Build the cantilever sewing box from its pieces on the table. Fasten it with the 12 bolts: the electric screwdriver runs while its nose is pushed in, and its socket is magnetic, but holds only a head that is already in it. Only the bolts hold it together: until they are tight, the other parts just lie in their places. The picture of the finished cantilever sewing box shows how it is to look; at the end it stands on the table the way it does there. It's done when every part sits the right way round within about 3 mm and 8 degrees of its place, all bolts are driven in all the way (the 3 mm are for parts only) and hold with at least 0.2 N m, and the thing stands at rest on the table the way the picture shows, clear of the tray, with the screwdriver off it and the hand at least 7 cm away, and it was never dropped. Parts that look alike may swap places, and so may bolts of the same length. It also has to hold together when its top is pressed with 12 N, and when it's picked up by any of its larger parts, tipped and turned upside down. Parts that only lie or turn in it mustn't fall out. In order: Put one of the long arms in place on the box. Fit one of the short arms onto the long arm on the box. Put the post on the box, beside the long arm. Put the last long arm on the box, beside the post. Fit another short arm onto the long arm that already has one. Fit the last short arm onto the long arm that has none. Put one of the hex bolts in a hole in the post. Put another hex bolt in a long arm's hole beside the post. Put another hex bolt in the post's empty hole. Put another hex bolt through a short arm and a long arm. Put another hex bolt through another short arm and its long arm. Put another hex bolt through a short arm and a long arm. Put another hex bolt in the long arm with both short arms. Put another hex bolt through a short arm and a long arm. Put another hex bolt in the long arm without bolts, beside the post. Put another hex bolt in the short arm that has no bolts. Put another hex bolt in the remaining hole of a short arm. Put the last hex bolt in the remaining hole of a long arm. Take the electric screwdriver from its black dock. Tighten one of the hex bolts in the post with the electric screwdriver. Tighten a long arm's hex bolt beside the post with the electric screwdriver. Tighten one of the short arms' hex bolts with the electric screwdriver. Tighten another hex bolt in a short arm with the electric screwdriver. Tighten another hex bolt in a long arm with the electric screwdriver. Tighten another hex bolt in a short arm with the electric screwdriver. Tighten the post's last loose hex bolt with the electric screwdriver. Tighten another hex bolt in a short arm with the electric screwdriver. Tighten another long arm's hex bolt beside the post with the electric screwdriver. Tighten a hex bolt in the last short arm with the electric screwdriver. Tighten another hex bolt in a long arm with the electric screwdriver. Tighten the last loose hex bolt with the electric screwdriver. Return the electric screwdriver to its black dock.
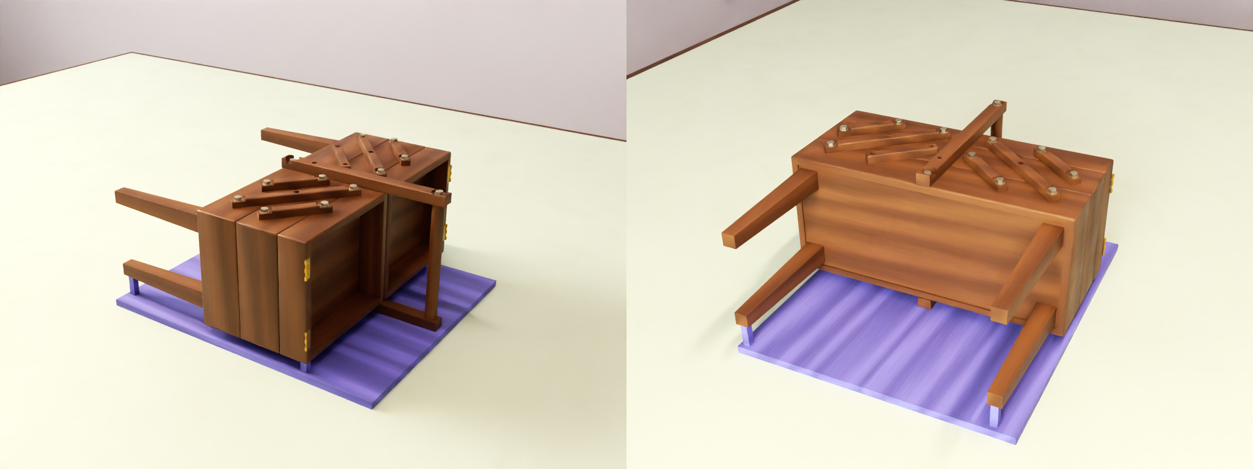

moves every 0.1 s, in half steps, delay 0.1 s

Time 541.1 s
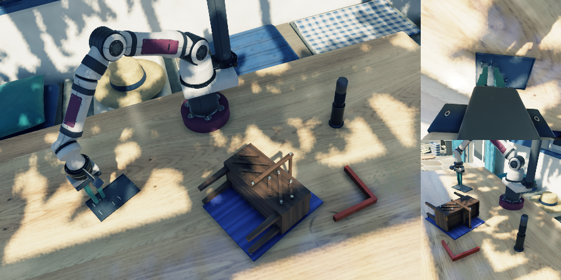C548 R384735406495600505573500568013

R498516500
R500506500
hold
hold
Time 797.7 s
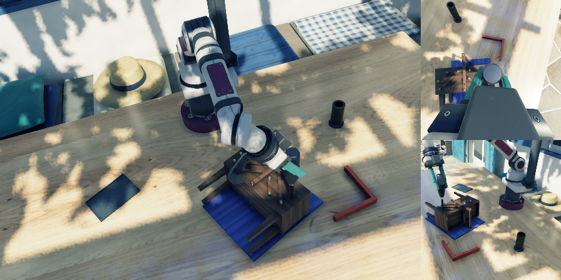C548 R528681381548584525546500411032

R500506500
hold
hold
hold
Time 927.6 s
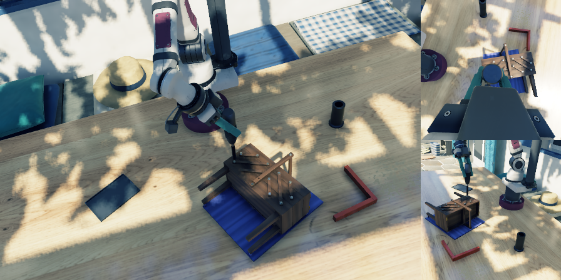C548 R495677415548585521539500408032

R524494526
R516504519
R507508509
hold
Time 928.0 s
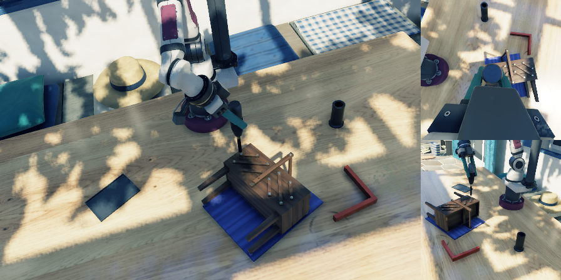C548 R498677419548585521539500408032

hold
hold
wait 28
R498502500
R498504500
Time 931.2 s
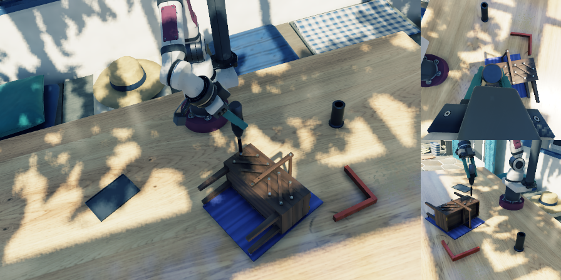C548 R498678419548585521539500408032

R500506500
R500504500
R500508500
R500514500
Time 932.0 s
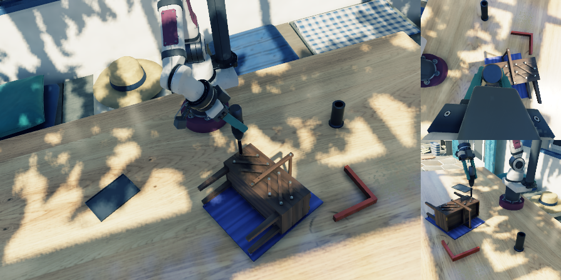C548 R498680419549585521539500408032

hold
hold
hold
hold
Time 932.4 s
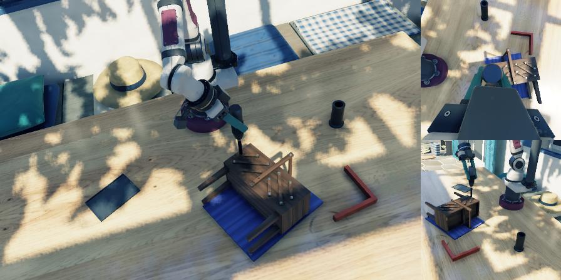C548 R498680419549585521539500408032

hold
hold
hold
hold
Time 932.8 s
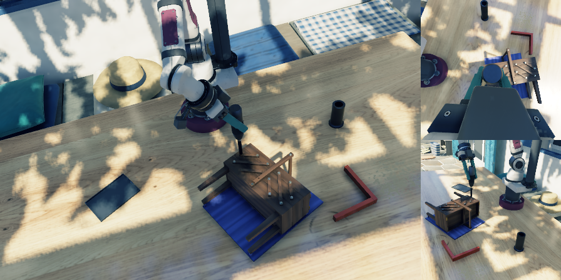C548 R498680419549585521539500408032

hold
hold
hold
hold
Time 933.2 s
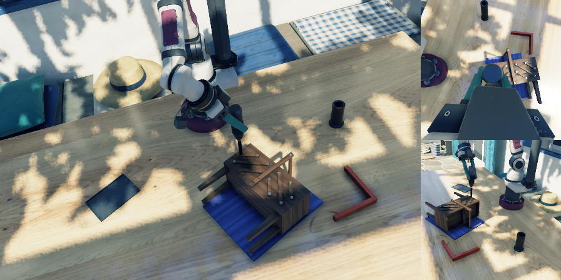C548 R498680419549585521539500408032

hold
hold
hold
hold
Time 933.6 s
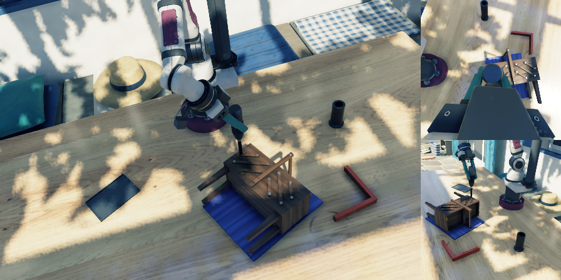C548 R498680419549585521539500408032

hold
hold
hold
hold
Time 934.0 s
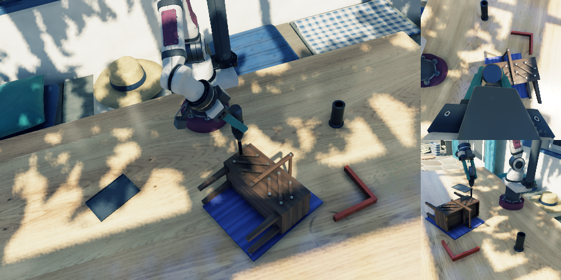C548 R498680419549585521539500408032

hold
R500506500
hold
hold
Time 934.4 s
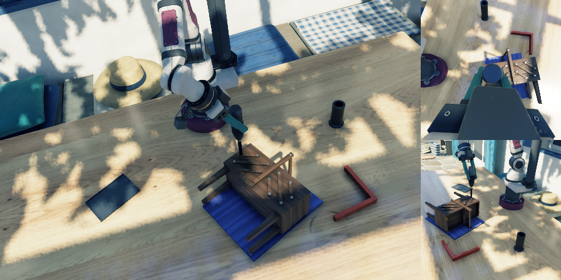C548 R498681419549585521539500408032

hold
hold
hold
hold
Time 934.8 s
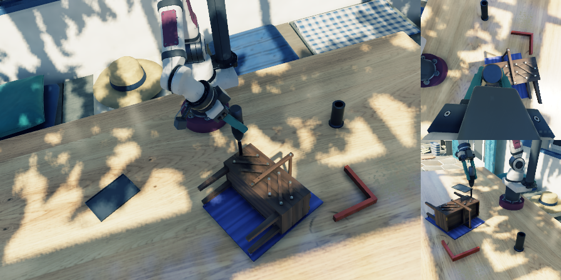C548 R498681419549585521539500408032

R500506502
hold
R498504500
hold
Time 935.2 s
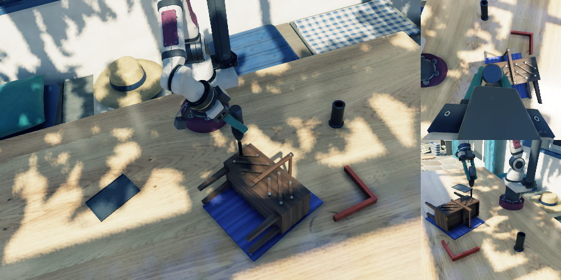C548 R498681419549585521539500408032

hold
hold
hold
hold
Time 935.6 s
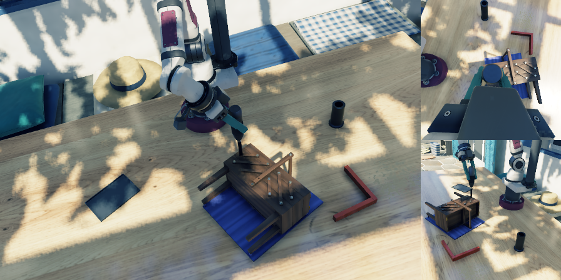C548 R498681419549585521539500408032

R500506500
hold
hold
hold
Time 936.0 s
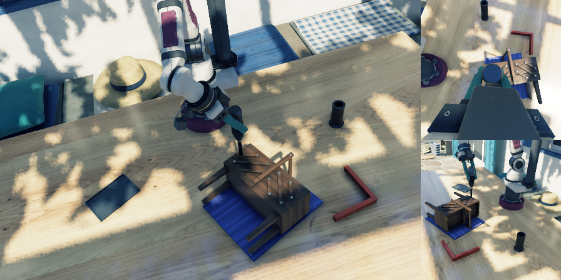C548 R498681419549585521539500408032

hold
hold
hold
hold
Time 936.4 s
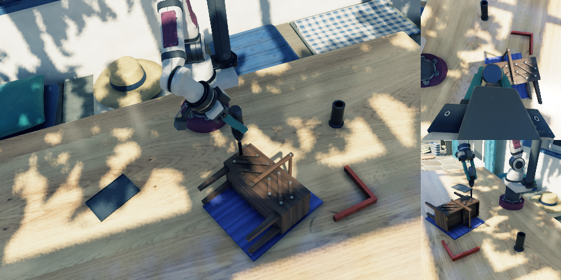C548 R498681419549585521539500408032

R500506500
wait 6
R500506500
hold
hold
R500506502
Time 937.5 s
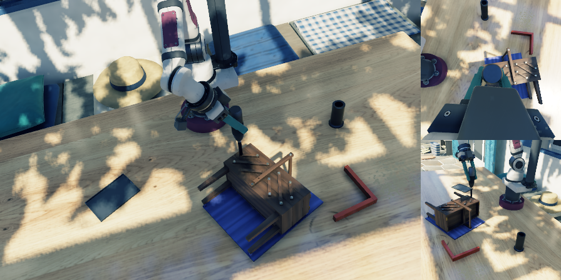C548 R498681419549585521539500408032

hold
hold
R498506500
hold
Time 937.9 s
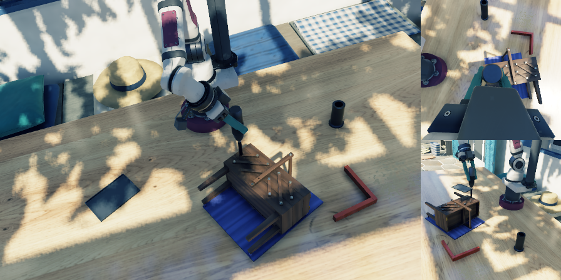C548 R498681419549585521539500408032

R500506500
hold
R500504502500496502500
R500500502500492500500
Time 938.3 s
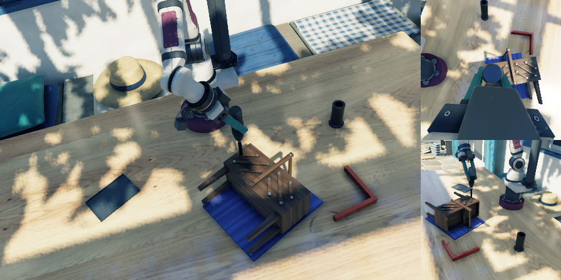C548 R498681419549585521539500408032

R500496502
R500494502
R500494500
R500488500
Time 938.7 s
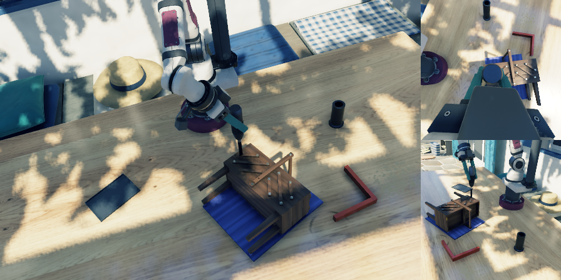C548 R498681420548585522542500409032

hold
R500494498
R500498498
hold
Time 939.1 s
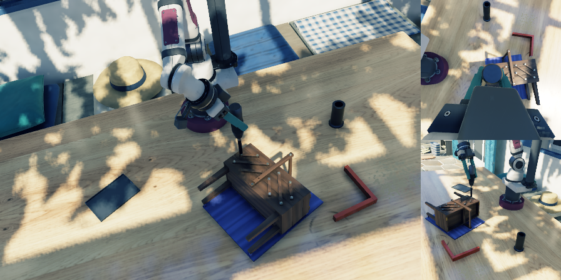C548 R498679419548585523542500409032

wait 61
R502494502
R510480503500498500500
R527472508500496500500
R554478519500492500500
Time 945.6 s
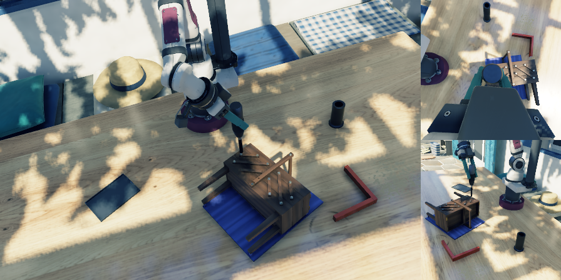C548 R500677420548585523543500410032

R577488529500490500500
R589492534500490498500
R594494536500490498500
R594496542502490498500
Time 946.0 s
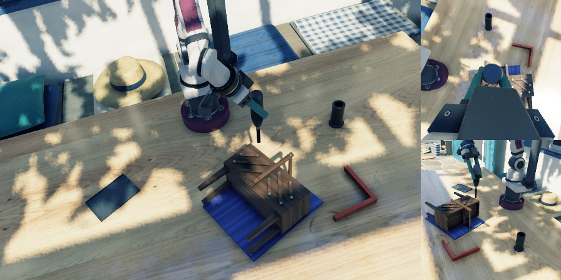C548 R514674425545585526549501413032

R592498546502490498500
R589500548500490496500
R587502552500488496500
R587502556502488498500
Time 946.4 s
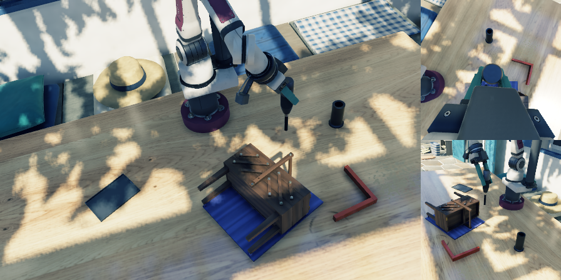C548 R536675436543585530557500418032

R585502557502490498500
R584504559500490498500
R582504561500490498500
R582504565502490498500
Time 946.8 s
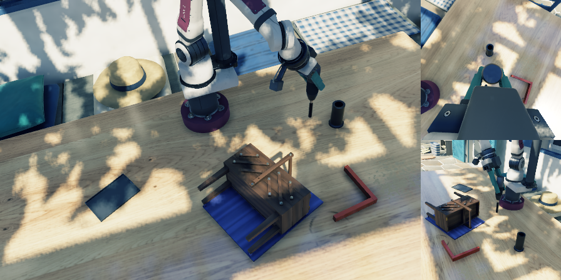C548 R551676447540585533563501422032

R578508567502490498500
R573512570502490498500
R562522565502492498500
R547546552500494498500
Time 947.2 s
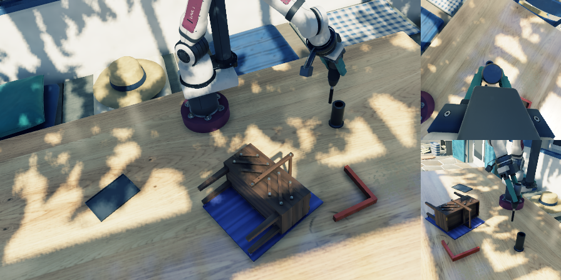C548 R568678461537585536569501427032

R531568535500496498500
R516586517
R502590504
R498576500
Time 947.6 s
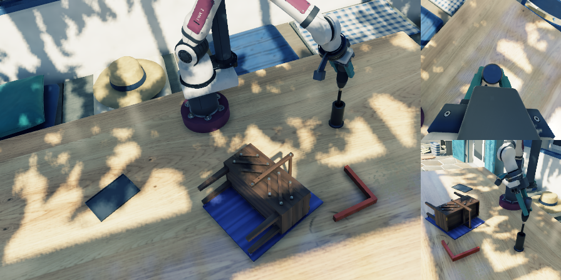C548 R575692470536585538571501430032

R498558498
R498538498
R500522498
R500510498
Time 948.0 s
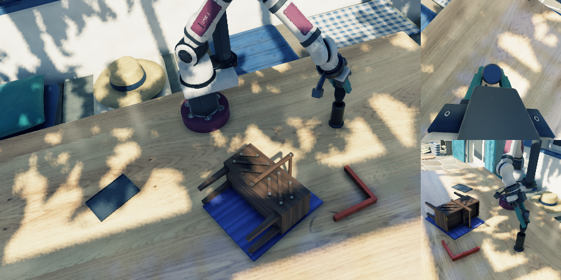C548 R575705470537585538571501429032

hold
hold
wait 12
R500500500
R502504498
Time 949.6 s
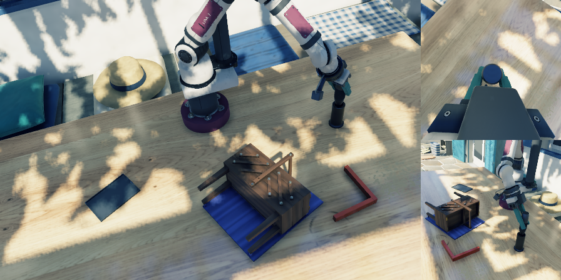C548 R575706469537585538571501429032

R502510498
R500512498
R500512500
R500510500
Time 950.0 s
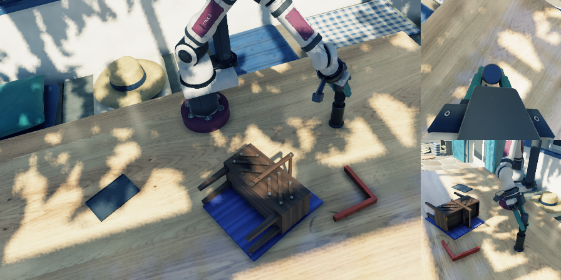C548 R575708469537585538571501429032

hold
hold
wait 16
R500500500500500500518
hold
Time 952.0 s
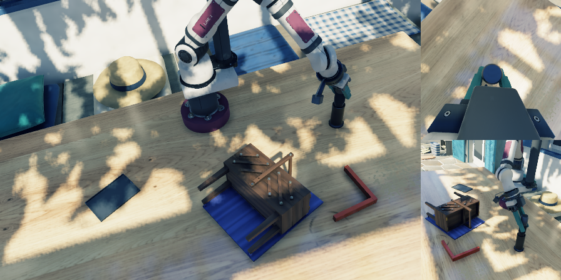C548 R575710469537585537571500429032

hold
hold
R498500498
R489494491
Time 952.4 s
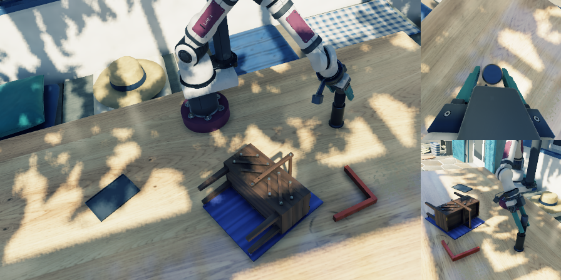C548 R575709469537585537571500429050

R480484480
R469470469
R465458465
R473444472
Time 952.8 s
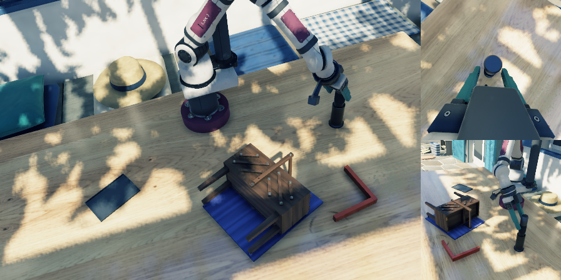C548 R571706465537585537571500429050

R484436483
R491446493
R496462496
R500482498
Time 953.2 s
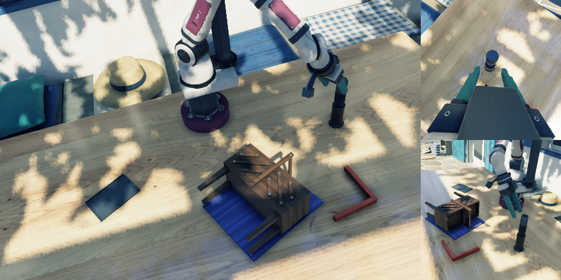C548 R567693461537585537571500429050

R500494500
hold
hold
hold
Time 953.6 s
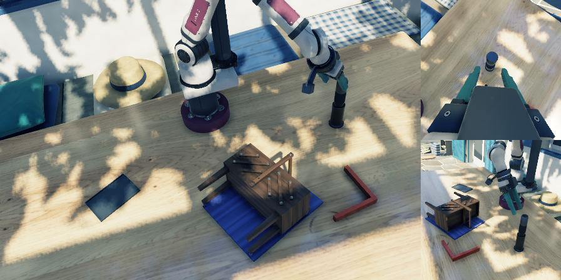C548 R567691461537585537571500429050

hold
hold
hold
hold
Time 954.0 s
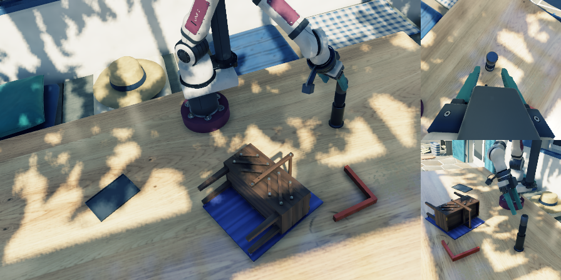C548 R567691461537585537571500429050

hold
hold
hold
hold
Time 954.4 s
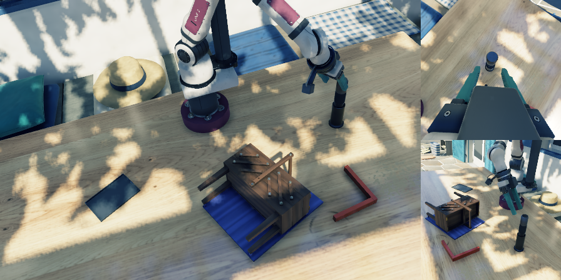C548 R567691461537585537571500429050

done
